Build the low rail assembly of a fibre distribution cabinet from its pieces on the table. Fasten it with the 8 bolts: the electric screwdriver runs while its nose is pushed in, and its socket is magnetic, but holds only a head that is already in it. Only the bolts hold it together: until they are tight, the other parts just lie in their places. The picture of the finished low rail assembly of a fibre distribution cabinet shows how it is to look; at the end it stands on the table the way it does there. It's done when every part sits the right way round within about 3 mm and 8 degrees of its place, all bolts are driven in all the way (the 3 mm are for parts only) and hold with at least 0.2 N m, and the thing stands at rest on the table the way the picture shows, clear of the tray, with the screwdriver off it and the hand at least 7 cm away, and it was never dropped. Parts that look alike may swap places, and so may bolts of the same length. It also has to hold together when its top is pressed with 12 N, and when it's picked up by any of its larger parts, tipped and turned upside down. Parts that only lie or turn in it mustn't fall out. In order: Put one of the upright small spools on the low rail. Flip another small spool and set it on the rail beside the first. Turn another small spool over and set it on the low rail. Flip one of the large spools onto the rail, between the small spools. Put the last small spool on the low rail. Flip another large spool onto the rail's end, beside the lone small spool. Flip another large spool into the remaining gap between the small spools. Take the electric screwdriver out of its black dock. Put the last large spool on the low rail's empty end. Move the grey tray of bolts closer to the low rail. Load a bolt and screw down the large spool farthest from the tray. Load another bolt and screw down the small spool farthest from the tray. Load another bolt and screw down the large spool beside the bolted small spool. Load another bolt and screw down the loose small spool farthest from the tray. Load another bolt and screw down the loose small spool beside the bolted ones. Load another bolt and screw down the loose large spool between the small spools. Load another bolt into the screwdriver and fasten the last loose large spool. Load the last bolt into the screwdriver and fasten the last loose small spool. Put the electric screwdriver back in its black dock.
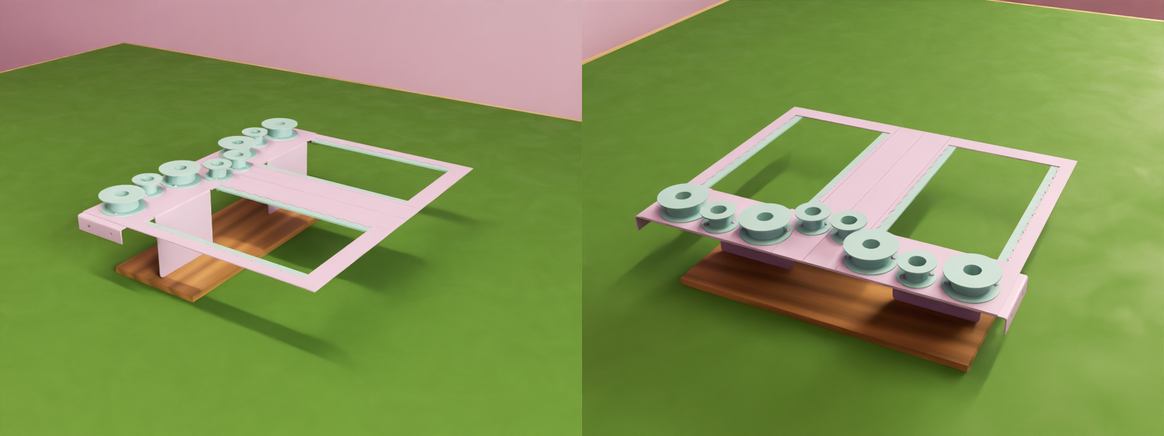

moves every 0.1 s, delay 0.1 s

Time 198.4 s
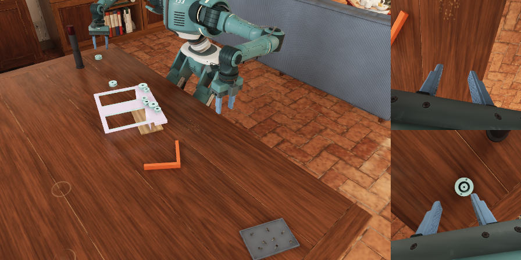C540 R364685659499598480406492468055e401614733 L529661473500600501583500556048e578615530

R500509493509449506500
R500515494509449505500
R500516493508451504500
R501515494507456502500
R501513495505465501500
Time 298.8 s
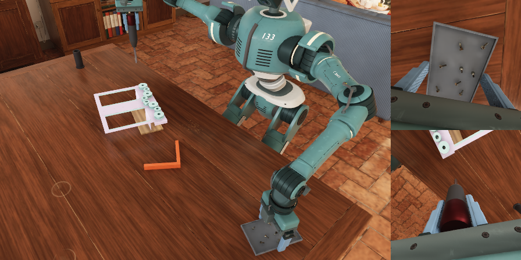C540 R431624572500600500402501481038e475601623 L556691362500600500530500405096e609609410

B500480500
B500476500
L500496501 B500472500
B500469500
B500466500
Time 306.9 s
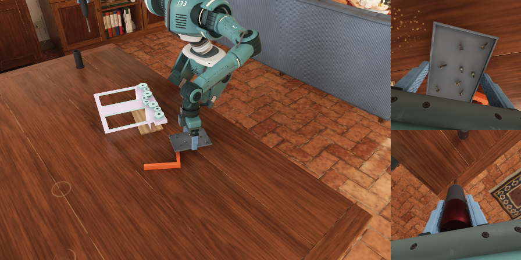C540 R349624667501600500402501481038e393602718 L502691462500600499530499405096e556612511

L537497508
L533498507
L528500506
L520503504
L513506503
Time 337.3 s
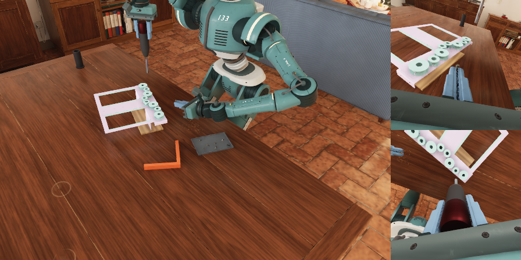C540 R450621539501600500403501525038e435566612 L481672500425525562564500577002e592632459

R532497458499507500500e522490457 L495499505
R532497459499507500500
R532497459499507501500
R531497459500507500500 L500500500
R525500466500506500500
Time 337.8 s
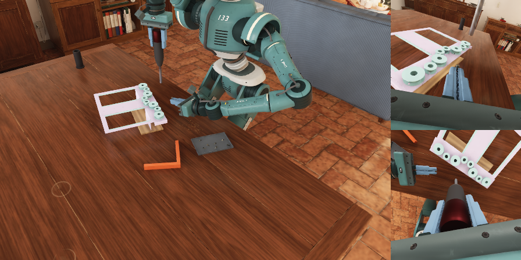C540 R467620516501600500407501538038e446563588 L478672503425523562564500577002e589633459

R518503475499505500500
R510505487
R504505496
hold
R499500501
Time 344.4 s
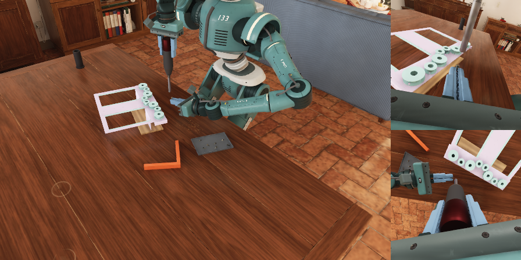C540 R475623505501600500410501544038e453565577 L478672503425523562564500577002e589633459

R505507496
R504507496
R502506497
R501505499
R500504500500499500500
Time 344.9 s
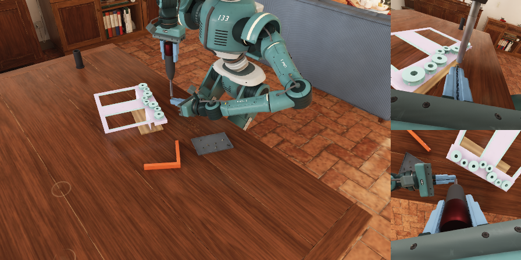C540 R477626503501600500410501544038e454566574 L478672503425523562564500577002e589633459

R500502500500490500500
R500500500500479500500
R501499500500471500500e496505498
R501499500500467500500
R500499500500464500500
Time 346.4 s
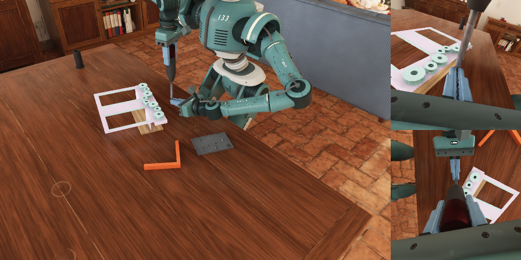C540 R478628502500600501458501409038e447577570 L478672503425523562564500577002e589633459

R500498500499480499500 L500499500500500501500
R500497500499489499500
R500497500
hold
hold
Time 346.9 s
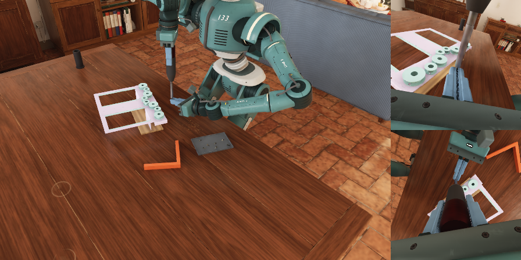C540 R478628502501600501489501401038e446579570 L478671503425523562564500577002e589633459

hold
R500497500
hold
hold
R500498500
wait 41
L500501500500500500515
L500501501
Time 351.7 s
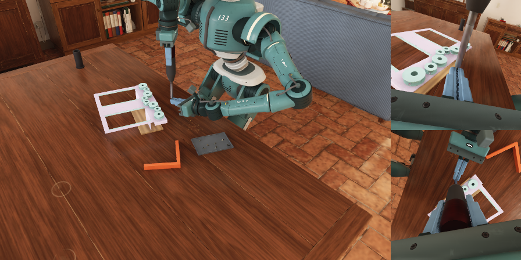C540 R477628502501600501489501401038e446579570 L478671503425523562564500577002e589633459

hold
R500497501 L501500499
R500494501 L504500497
R494493508500510500500e497492510 L506500496499500499500
R484495519500524500500 L506499498
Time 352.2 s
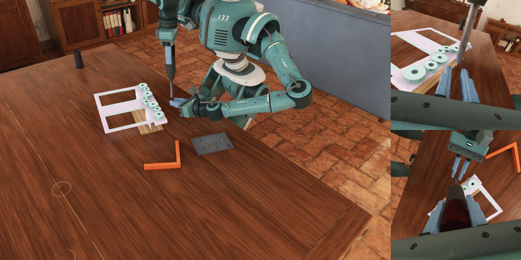C540 R477627503501600500488500401038e446579570 L479672502425523562564500577017e590633459

R474498530500538500500 L497498507498500498500
R468501536500546500500 L484498520497500496500
R465503539501550500500e480489544 L474498531496500495500
R464503540501551500500 L469498535495500494500
R465502540501552500500 L468498537495500494500
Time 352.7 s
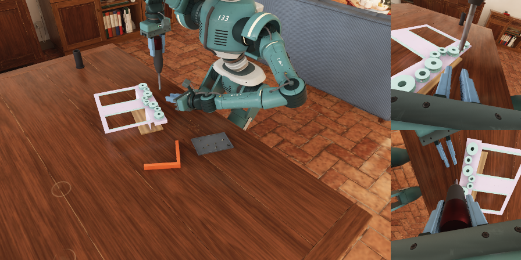C540 R462627520501600500422501437038e437574588 L472671511427531561564500577017e583631457

R466503538500551500500 L468498537495500493500
R466504538500551500500e493495544 L468499537495500493500
R466504538500550501500 L467498536494500494500
R472504532501543501500 L469500534495500494500
R480506523501530500500 L472502531495499495500
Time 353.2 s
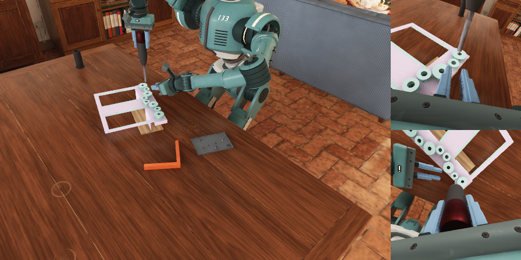C540 R444630540500600500403500524038e432571612 L455670531431544558564500577017e549613457

R489507512500517500500 L481505522497499496500
R496507505 L492507511
R500504501 L499506503
L501503500
hold
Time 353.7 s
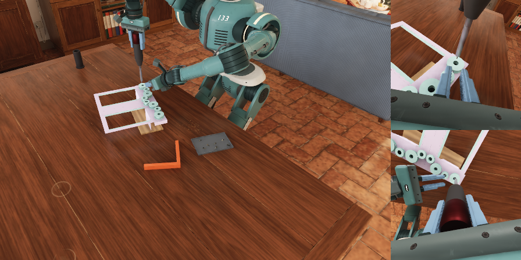C540 R440634545500600500410500544038e430573620 L449673539433550555564500577017e532605465

hold
hold
hold
hold
hold
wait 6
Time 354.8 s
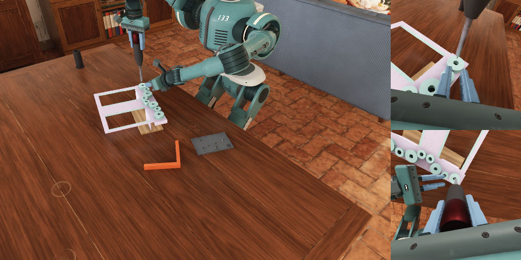C540 R440634545500600500410500544038e430573619 L449673539433549555564500577017e532606465

hold
hold
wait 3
L500500501
R501501499 L498500503
R502503499 L495500505
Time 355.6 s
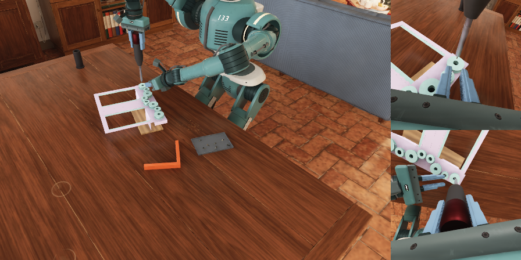C540 R440634545500600500410500544038e430573619 L448673539433550555564500577017e531605465

R503504499 L491502508
R503504499 L488504509
R502505499 L488504510
R501506500 L489503509
R501506500 L491503508
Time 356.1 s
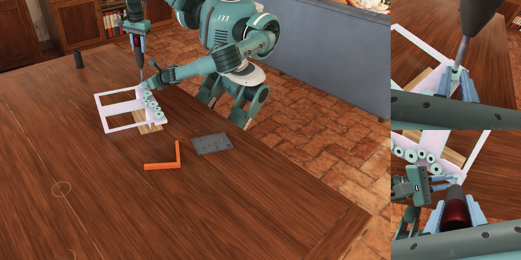C540 R441637544500600500410500544038e430574618 L443674544433549555564500577017e526606469

R500505500 L492503506
R500503500 L495503503
R500502500 L498503502
R500502500e501498499 L500503501
R500502500 L500503500
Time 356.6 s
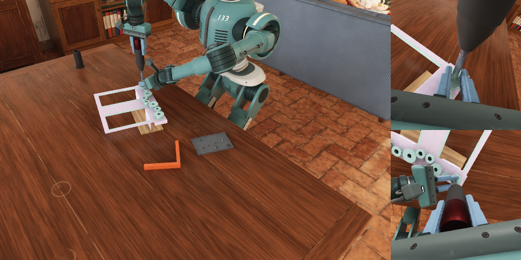C540 R441640544500600500410500544038e429575618 L440676546433549555564500577017e522608471

R500501500
R500501500
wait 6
R500501500
R500502500
R500503500
R500504500
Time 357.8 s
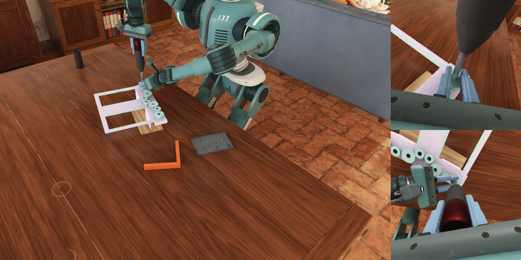C540 R441641544500600500410500544038e429575618 L440676546433549555564500577017e522609471

hold
R500503500
R500503500
R499504500
hold
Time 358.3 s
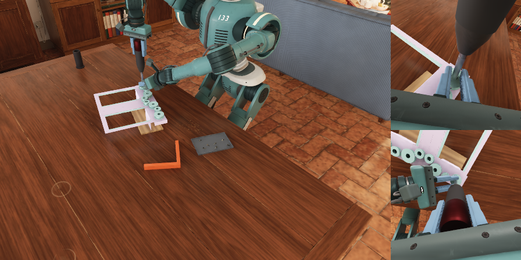C540 R441641544500600500410500544038e429575618 L440676546433549555564500577017e522609471

hold
R500504500
hold
hold
hold
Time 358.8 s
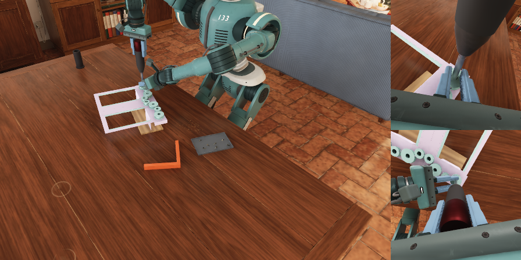C540 R441642544500600500410500544038e429575618 L440676546433549555564500577017e522609471

hold
hold
R500504500
hold
hold
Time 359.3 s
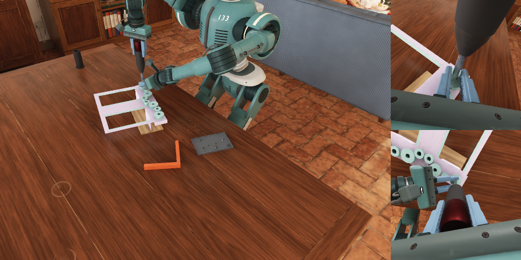C540 R441642544500600500410500544038e429575617 L440676546433549555564500577017e522609471

R499504500
hold
hold
hold
R500504500
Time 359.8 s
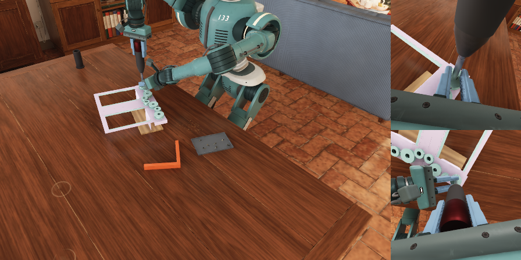C540 R441642544500600500410500544038e429575617 L440676546433549555564500577017e523609471

hold
hold
hold
R499504500
hold
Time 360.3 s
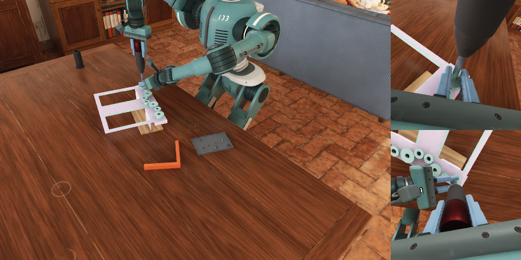C540 R441642544500600500410500544038e429575617 L440676546433549555564500577017e522609471

hold
R500504500
hold
hold
hold
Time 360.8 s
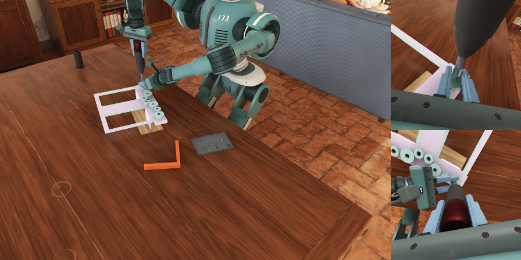C540 R441642544500600500410500544038e429575617 L440676546433549555564500577017e522609471

hold
R499504500
hold
hold
R500504500
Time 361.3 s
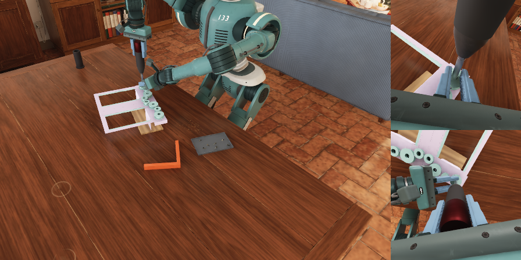C540 R441642544500600500410500544038e429575617 L440676546433549555564500577017e523609471

hold
hold
hold
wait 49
R500502501
R500500501
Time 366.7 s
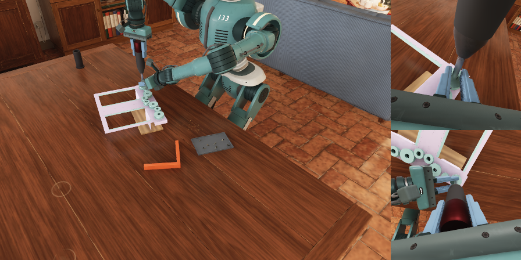C540 R441642544500600500410500544038e429575617 L440676546433549555564500577017e522609471

R499497500
R499493500
R500490500
R500484500 L501502500
R500479500 L503500499
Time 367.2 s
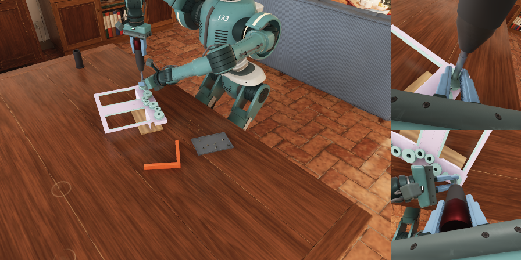C540 R441638544500600500410500544038e429574618 L440676546433549555564500577017e523609471

R500478500 L505497497
R501481500 L512494491499501499500
R501487500 L520492484
L527493475497500496500
R500498500 L532494469494499493493
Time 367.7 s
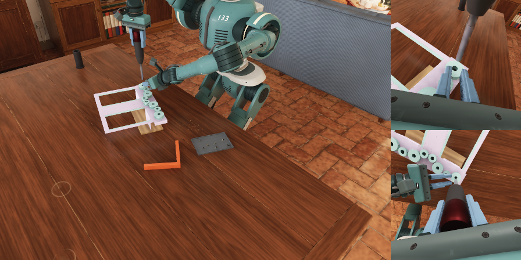C540 R441631545500600500410500544038e431572619 L447674541434551555564500577017e527605468

L535494464492500490500
L537495460491500488500
L538498459490500486500
L538501461490500487500
L529503469492499490500
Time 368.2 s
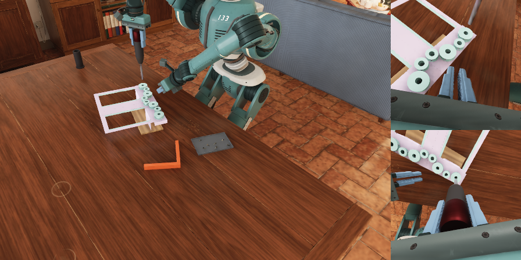C540 R441631545500600500410500544038e431572619 L465671521446571545564500577009e541583467

L520504478495500493500e513489501
L515505483496500494500e514500495
L514505483496500495500e515503493
L514504483496500495500e515502494
L520507477494500493500e520505492
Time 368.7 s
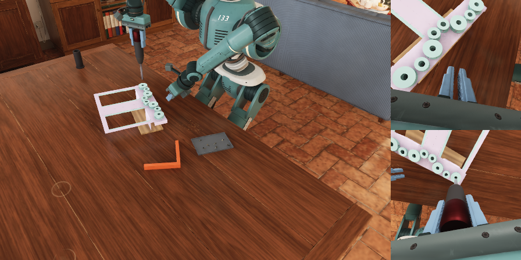C540 R441631545500600500410500544038e431572619 L475674510454580539563499577009e550578466

L529512466492499490500e528510489
L536514459491499488500e532512488
L538514457490499487500e531513489
L537514459490500487500e530515491
R500499500 L537514459490500487500e529519492
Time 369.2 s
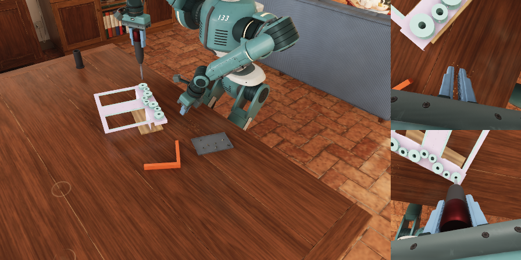C540 R441631545500600500410500544038e431572619 L494680488472593524562499578009e567584460

L538514459490500487500e530522493
L539513458490500487500e529523494
L539513459490500487500e527525495
L538514459490500487500e524525496
L530516468492500490500e516523498
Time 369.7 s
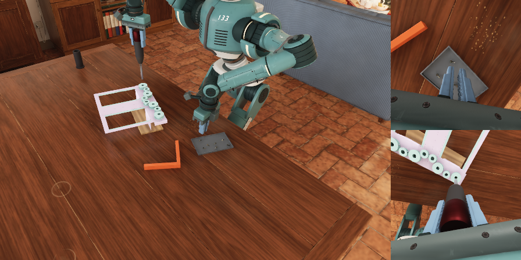C540 R441631544500600500410500544038e431572619 L512687469492599508562499579009e580594457

L517517481495500494500e508520498
L507513492
L502506498499500499500
L500502500
hold
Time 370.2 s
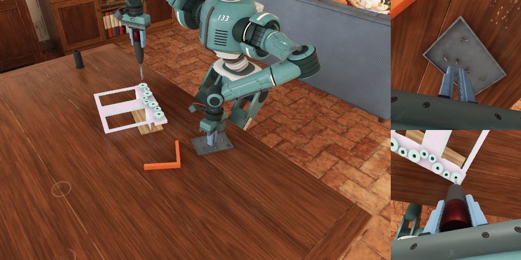C540 R441631544500600500410500544038e431572619 L518693461500600501561499579009e585603456

hold
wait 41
L500503501500498500500
L499507501500496500500e499507499
L499510501500496500500
L500511501500497500500e498510498
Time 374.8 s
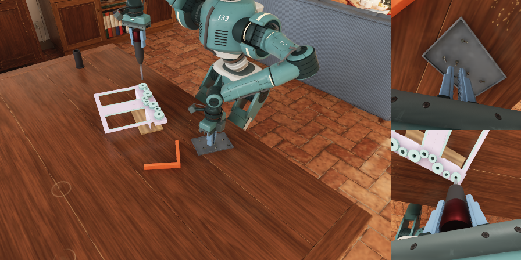C540 R441631545500600500410500544038e431572619 L518694461500600501559499581009e584604456

L499509500500498500500
L500507500e501508499
hold
L501501500e504506501
Re502501500 L501501500500500500491
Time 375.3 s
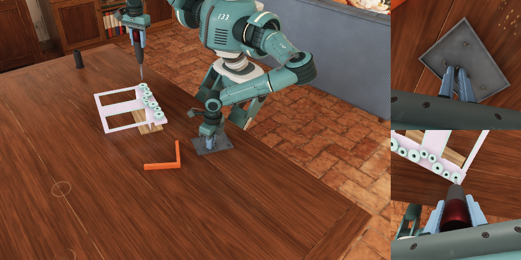C540 R441631544500600500410500544038e431571619 L517698462500600501556499583009e584608455

Le503505500
hold
hold
hold
hold
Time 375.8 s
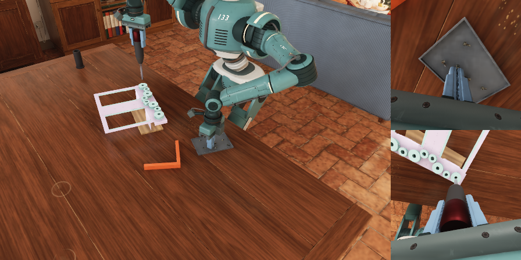C540 R441631545500600500410500544038e431571619 L517698462500600501556499583002e585609455

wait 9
R501499499 L500500500
R504498496 L501494500
R508496491 L500487501500500501500
R515494483 L495481505503500504500
R521492475 L490479511507501508500
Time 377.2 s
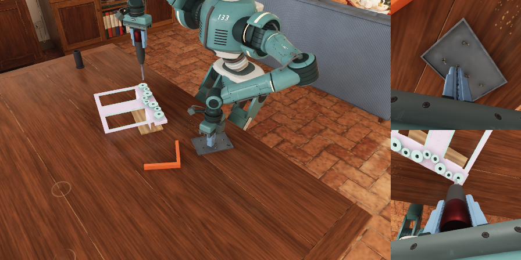C540 R443630542500600500410500544038e431571617 L517695462499600502557499583002e586609456

R528490467 L483482519511501514500
R533488462 L478486526515502519500
R536487459500500500500e523489456 L475488529517502521500
R536486459 L474487528517502522500
R534486461 L475487528517502523500
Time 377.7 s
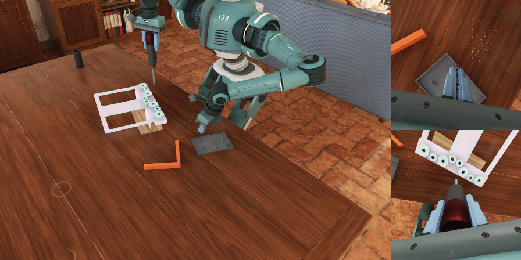C540 R461624521500600501410500544038e441565593 L506685475468590528560496580002e595611458

R531489463 L475486527517501523500
R526492470 L474486526517501523500
R521495477 L474486526516501523500
R515497484 L475486526516501523500
R510499489 L476485526516501523500
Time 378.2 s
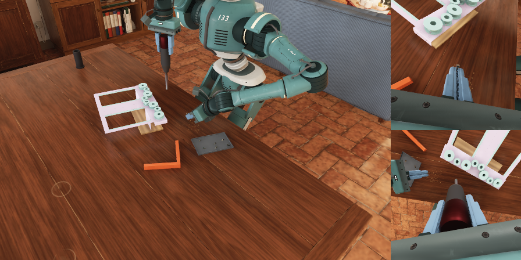C540 R473621507500600500410500544038e450565579 L494679488440562550563497578002e597617459

R505500494 L477485525516501522500
R502501498 L477486525514501520500
R499502500 L478490522510500515500
R499503501 L479493519506500509500
R499503501 L484496513503500504500e486509498
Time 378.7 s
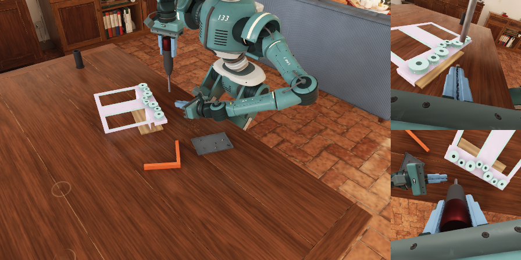C540 R475622504500600500410500544038e452566576 L482672500426526562564500577002e593630459

R500502500 L490499509
L495500505
hold
hold
hold
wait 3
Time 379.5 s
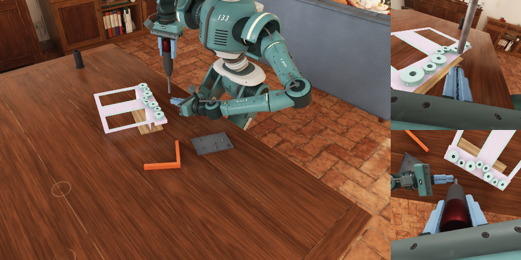C540 R475623504500600500410500544038e452566576 L478671504425523562564500577002e589632459

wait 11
R501499500
R503501499
R505504498
R506507497
R505508498
R502507499
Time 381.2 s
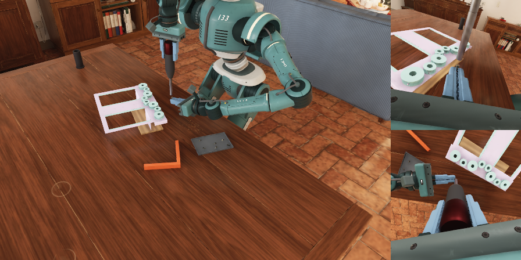C540 R477626503500600500410500544038e453567574 L478671504425524562564500577002e589632458

R500504500500498500500 L500499500
R500502500500494500500
R500501500500484500500e499502500
R500500500500472500500
R500499500500465500500
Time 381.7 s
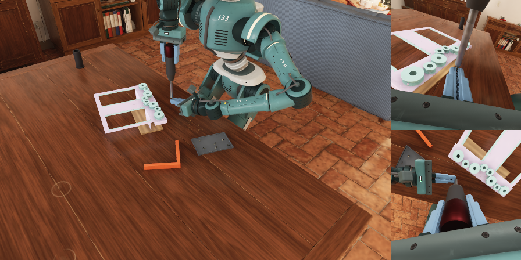C540 R477628503500600500404500529038e452568574 L478672504425524562564500577002e589632458

R501500501500462500500
R501500501500461500500
R501500500500462499500
R500500500501462499500
R500500500500461500500
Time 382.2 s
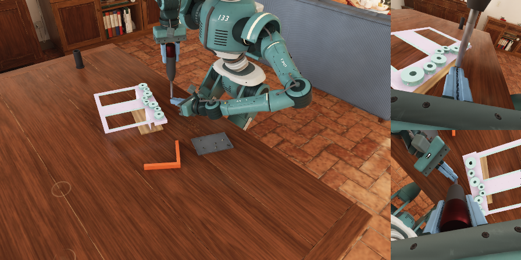C540 R478628503500600500408500461038e449573572 L478671504425524562564500577002e589632458

R500500500500461500500e497506498 L500499500500500501500
R500500500500462500500
R501499499500462500500
R500499499500461500500
R500499500500466500500
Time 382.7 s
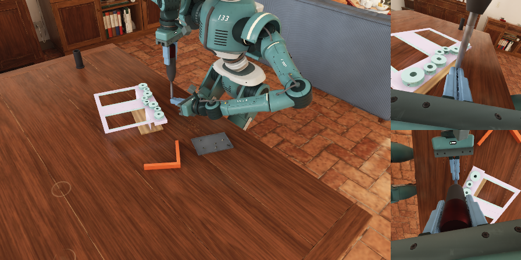C540 R478628503500600500456500410038e447577571 L478671504425523562564500577001e589632459

R500499500500473500500
R500498501500483500500
R499497501
hold
R500497501500500500500 L501501500
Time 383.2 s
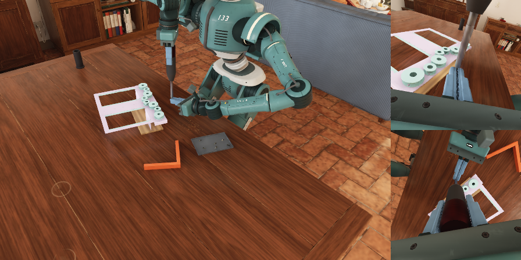C540 R478628503500600500489500401038e445580570 L478671504425523562564500577001e589632459

hold
hold
hold
hold
R500498500
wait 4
L500502500500500499516
hold
L500500499500500500500
